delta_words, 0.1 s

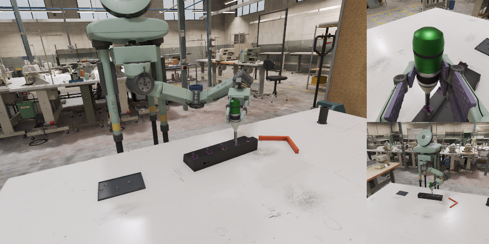R 179 251 728, -33 41 -85, -93 2 37, 37. Base. Camera 429, -2 34 94, 100 6 0

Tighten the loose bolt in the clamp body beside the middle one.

R left 10 down 1 near 10 tipaway 5 tipright 4 close 16 B500500500
